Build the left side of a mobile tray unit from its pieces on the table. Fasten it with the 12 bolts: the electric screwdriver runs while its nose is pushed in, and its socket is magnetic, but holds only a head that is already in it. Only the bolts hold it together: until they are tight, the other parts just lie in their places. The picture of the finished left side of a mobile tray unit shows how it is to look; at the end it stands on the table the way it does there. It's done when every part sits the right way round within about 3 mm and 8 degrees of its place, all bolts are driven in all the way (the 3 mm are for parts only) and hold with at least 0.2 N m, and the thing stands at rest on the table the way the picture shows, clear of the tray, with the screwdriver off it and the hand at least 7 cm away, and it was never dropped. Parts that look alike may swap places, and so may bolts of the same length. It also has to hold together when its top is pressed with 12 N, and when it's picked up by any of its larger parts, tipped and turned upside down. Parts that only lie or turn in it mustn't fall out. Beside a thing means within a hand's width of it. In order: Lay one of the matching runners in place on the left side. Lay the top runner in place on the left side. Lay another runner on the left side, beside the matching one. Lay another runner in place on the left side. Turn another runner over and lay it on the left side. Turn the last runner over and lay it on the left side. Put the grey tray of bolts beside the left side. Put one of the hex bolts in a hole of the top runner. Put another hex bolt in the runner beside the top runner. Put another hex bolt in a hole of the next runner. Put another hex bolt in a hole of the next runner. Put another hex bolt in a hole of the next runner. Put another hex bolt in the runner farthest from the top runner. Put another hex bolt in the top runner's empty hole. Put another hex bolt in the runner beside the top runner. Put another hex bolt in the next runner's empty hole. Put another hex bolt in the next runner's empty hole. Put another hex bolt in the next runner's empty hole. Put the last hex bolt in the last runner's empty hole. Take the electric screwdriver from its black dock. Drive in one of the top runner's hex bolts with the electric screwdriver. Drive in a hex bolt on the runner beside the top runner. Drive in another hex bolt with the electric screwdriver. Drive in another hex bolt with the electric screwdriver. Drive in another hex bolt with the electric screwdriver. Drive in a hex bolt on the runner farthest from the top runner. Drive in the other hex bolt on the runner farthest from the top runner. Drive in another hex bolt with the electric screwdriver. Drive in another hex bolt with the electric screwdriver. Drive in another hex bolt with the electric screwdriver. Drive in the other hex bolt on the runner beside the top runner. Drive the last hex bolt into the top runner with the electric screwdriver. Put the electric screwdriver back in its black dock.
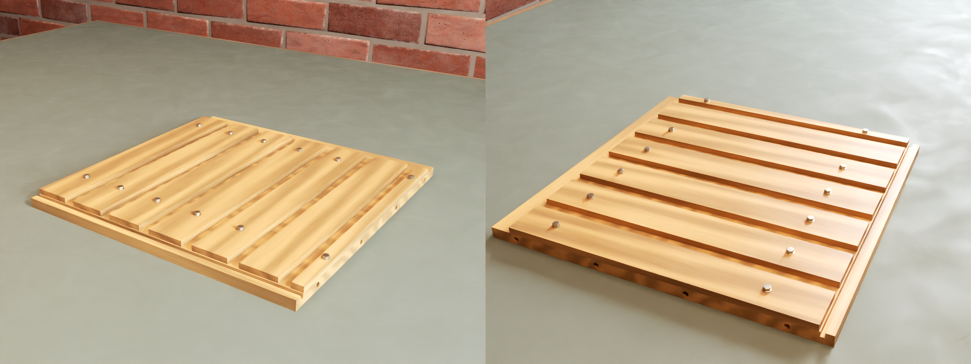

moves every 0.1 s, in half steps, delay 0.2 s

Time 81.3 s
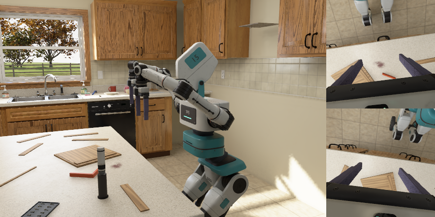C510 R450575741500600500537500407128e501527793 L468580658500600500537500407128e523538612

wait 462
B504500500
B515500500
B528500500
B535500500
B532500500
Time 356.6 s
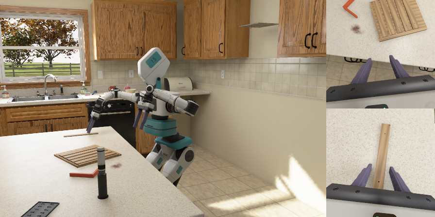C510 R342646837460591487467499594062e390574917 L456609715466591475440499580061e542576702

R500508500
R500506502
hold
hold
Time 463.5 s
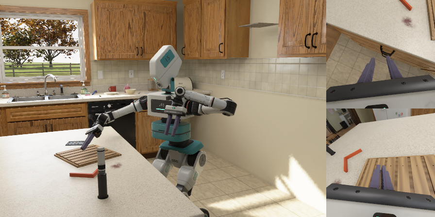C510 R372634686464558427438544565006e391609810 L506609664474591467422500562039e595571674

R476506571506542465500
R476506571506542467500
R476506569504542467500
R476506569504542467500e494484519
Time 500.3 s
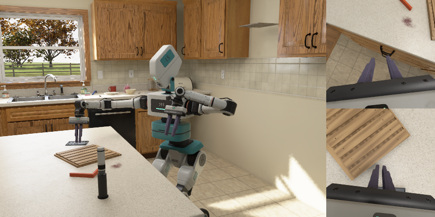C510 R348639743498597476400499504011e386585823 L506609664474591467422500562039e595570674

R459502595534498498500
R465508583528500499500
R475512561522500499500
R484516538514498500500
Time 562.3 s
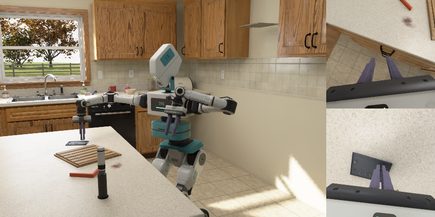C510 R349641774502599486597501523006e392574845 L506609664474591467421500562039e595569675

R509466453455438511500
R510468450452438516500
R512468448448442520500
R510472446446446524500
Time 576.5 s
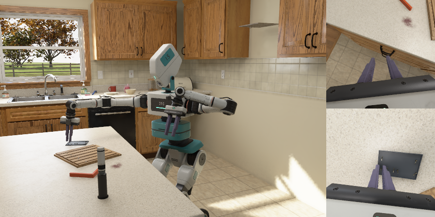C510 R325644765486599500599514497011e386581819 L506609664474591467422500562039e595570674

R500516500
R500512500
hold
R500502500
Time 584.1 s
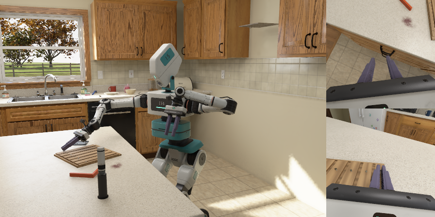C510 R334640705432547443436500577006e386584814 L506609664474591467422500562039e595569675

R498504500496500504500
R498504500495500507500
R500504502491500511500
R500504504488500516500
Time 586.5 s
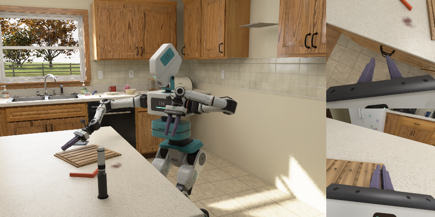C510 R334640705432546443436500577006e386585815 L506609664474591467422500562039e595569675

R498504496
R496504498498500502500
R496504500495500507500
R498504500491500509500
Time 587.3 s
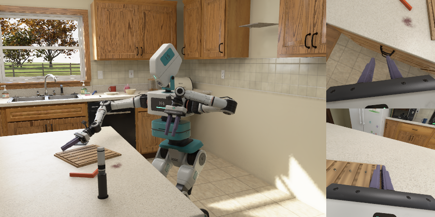C510 R334640705428535440436500577006e387590816 L506609664474591467422500562039e595569675

R502508502498500502500
R502510502
hold
hold
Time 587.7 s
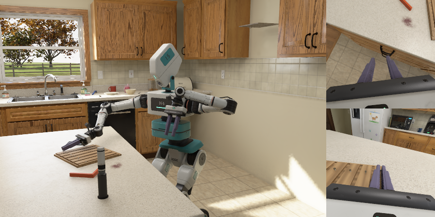C510 R334640706426527438436500576006e387592816 L507609665474591467422500562039e595569675

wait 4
R500502500
R500498500505500493500
R500498498514502484500
R500498498520502478500
R502502498516500482500
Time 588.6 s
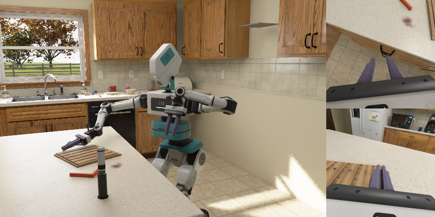C510 R334640706427532439436500577006e387590816 L506609664474591467422500562039e595569675

R502504498509498489500
R500504498
R500502498502500498500
R498502498
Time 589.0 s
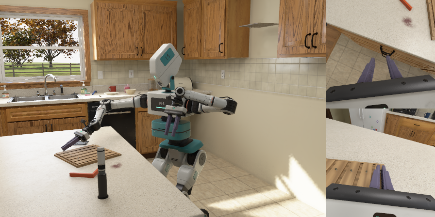C510 R334640705432546443436500577006e386585815 L506609664474591467422500562039e595569675

R498502498
R498502498498500502500
R498502498496500504500
R498502498493500509500
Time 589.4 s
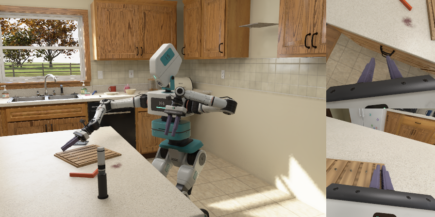C510 R334641705432547443436500577006e386586814 L506609665474591467422500562039e595569675

R498502500489500511500
R500502500486500514500
R500502500486500516500
R502502500489500513500
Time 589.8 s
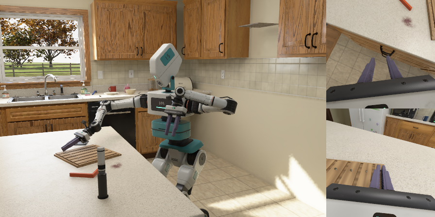C510 R334641705429538441436500577006e387590816 L507609665474591467422500562039e595569675

R500502500493500509500
R500502500
hold
R500502498
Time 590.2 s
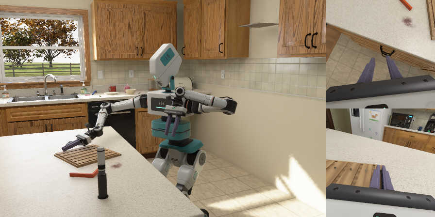C510 R335641705426528439436500577006e387593816 L506609665474591467421500562039e595569675

hold
hold
hold
hold
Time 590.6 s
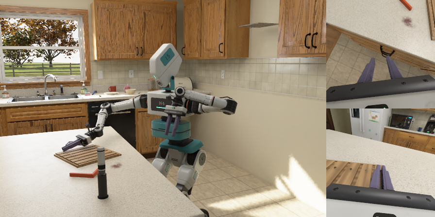C510 R335641705426528439436500577006e387593816 L506609665474591467421500562039e595569675

hold
hold
hold
hold
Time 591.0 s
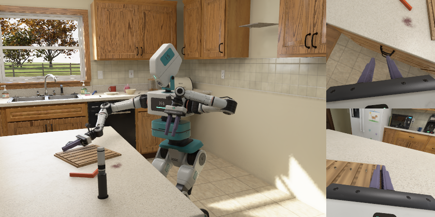C510 R335641705426528439436500577006e387593816 L506609665474591467422500562039e595569675

hold
hold
R500502498500500500515
R500502498500500500508
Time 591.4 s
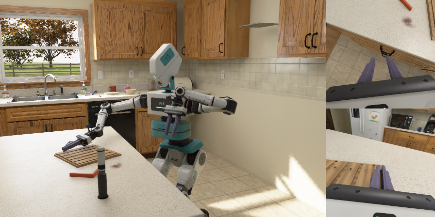C510 R335641705426528439436500577006e387593816 L506609665474591467422500562039e595569675

hold
hold
hold
hold
R498496502
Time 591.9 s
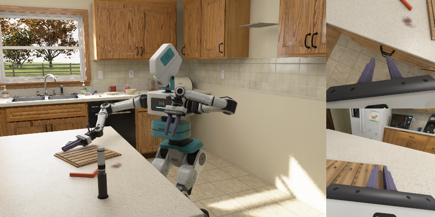C510 R335641705426528439436500577014e387593816 L506609664474591467421500562039e595569675

R498488502
R501476508498506496500
R501470524494518487500e497476506
R501472544491530475500
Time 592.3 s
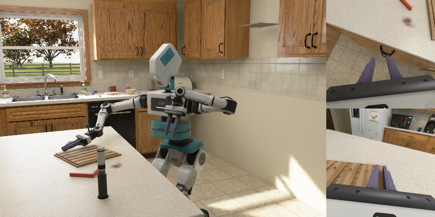C510 R334640706426528439436500577014e387592817 L506609664474591467422500562039e595569675

R504488566488546465500
R507502580485558457500
R512506585484562452500
R514508587484564450503
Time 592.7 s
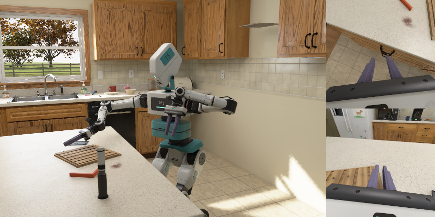C510 R335635717419541458462518591014e387588818 L506609664474591467421500562039e595569675

R516510587484566452500
R518510584484566452500
R520508584484564450500
R522508584482564450503e500484514
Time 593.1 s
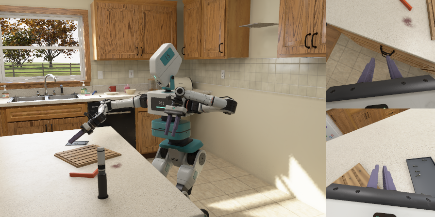C510 R339637736426567489518535592014e387586818 L506609664474591467422500562039e595569675

R525508580482566452494 Le500502500
R527506577484564452500e501492522
R527506575484564450500
R527500573484564452504
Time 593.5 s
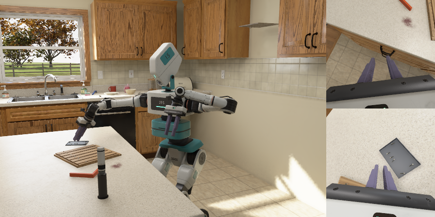C510 R345639754456589508570529565017e387584823 L507610665474591467421500562039e596569675

R529502573484562452500
R526504565485558455500
R520510554488548463500
R514516537491534473500
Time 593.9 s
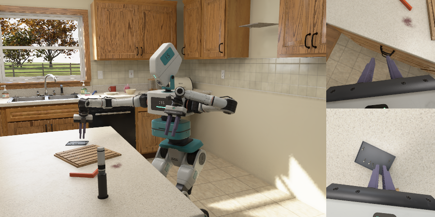C510 R351639770496600507598502521011e388583832 L506609664474591467422500562039e596568675

R506518519494518487500
R503514508499506494500
hold
R500504500
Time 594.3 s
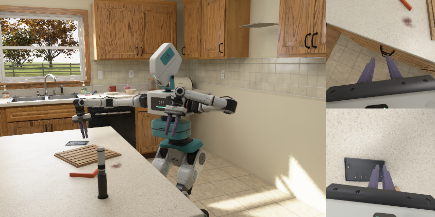C510 R354642777514599500599486499011e389584837 L506609665474591467422500562039e596568675

hold
R500500500
hold
hold
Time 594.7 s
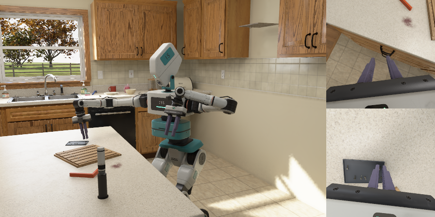C510 R354643777515599500599485499011e389584836 L506609664474591467421500562039e596568675

hold
hold
hold
hold
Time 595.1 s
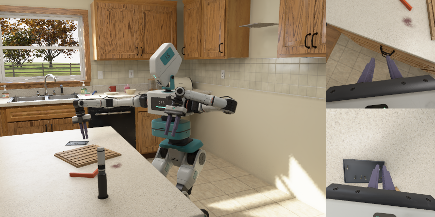C510 R354642777515599500599485499011e389584836 L506609664474591467422500562039e596568675

hold
hold
hold
hold
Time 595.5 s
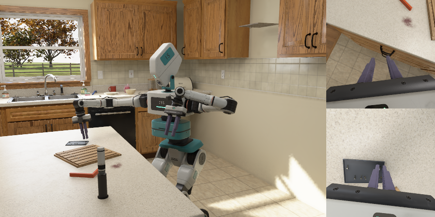C510 R354642777515599500599485499011e389584836 L506609664474591467422500562039e596568675

hold
hold
hold
hold
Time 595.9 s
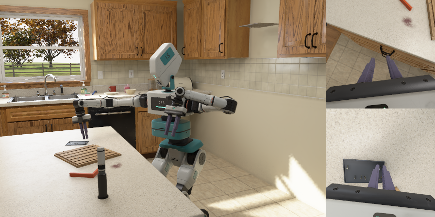C510 R354642777515599500599485499011e389584836 L506609664474591467422500562039e596568675

hold
hold
hold
hold
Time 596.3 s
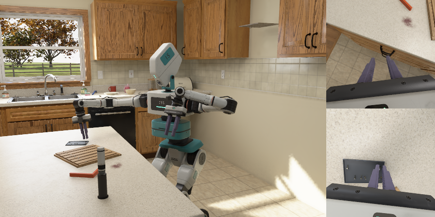C510 R354642777515599500599485499011e389584836 L506609664474591467422500562039e596568675

hold
hold
R500502500
R500508500
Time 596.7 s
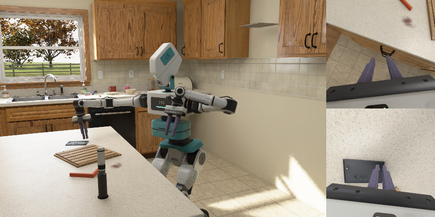C510 R354642777515599500599485499011e389584836 L506609664474591467422500562039e596568675

R502514500
R502520500
R502520500
R500516500
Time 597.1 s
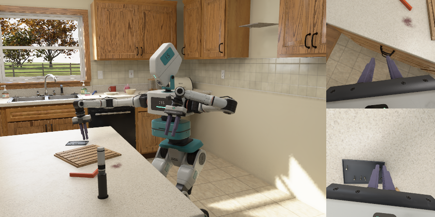C510 R354645777515599500599485499011e389585837 L506609664474591467422500562039e596568675

R500512498
R500508498
hold
hold
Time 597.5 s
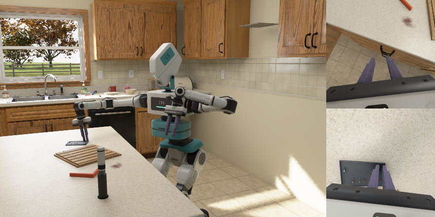C510 R354648777515599500599485499011e389586837 L506609664474591467422500562039e596568675

R500502500500500500489
hold
hold
hold
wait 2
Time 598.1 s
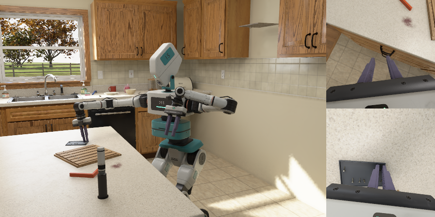C510 R354648777515599500599485499006e389586837 L506609664474591467422500562039e596568675

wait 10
R500500500
R500492500
R502480500500502500500
R509466491502510496500
R520460480503520488500
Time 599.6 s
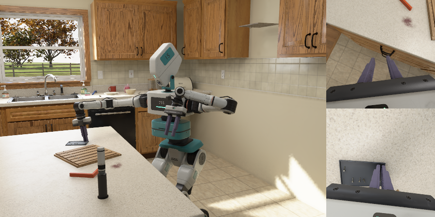C510 R355646777515599500599485499006e389585837 L506609664474591467421500562039e596568675

R538468461506538479500
R554478445509554473500
R563488436512562466500
R565492432512564464500
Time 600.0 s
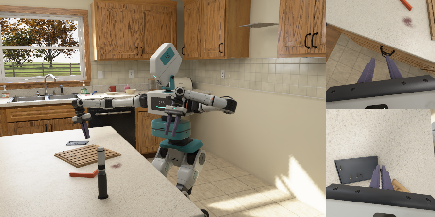C510 R362639769528596498591472471006e388586829 L506609664474591467421500562039e596568675

R564494430510566465500e499510472
R564494428510568465500
R564494426510568463500
R564494426510568463500
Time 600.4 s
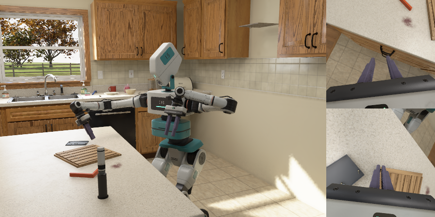C510 R377637753550586486555456429006e387588822 L506609665474591467422500562039e596567675

R562490426510568465500
R560492427510568465500e503512526
R556492425510568463500
R556492425510568463500
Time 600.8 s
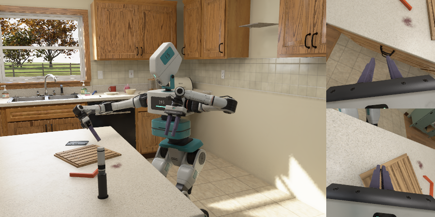C510 R391636736559573465500456410006e388592825 L506609664474591467421500562039e596568675

R554492425510568465500
R552492425510568465500
R550492428510568465500
R548496428510566465500
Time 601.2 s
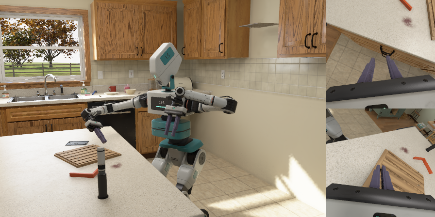C510 R402634719553561441444472422006e389595831 L506609664474591467421500562039e596568675

R544498432510562469500e496492498
R539504439509556473500
R529510452504538481500e494490481
R520516467501522490500
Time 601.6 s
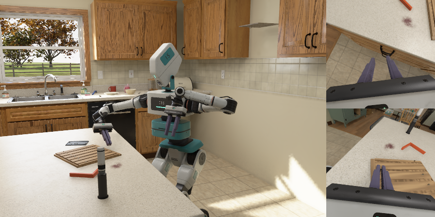C510 R412635704535556425411496456006e389594830 L506609664474591467421500562039e595569675

R512518480
R505512489500502498500
R502506496
hold
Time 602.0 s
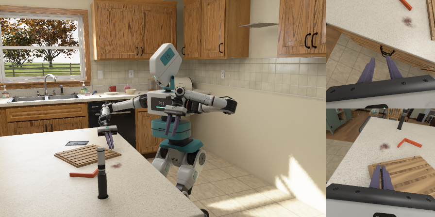C510 R415638699530555422406501465006e388594826 L506609664474591467422500562039e595568675

hold
hold
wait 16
R505502487496500500500
R511502471492500497500
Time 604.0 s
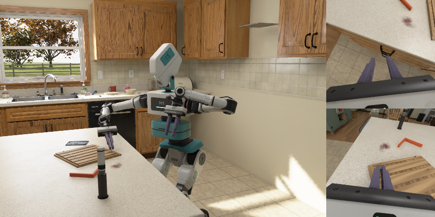C510 R415638699530555422407501464006e388594826 L506609664474591467421500562039e595568675

R517504458489500495500
R519504454487502495500
R514504464492502497500
R508508479496500498500
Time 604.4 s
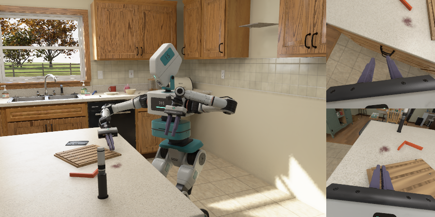C510 R418639692532549419407501464006e389599820 L506609664474591467421500562039e595568675

R505510489
R503508494
R502506496
R502506498
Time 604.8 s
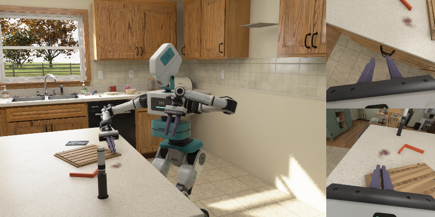C510 R420640687532546417407501464006e389601817 L506609664474591467422500562039e595568675

hold
R500502498
R502502498
R502502498498500500500
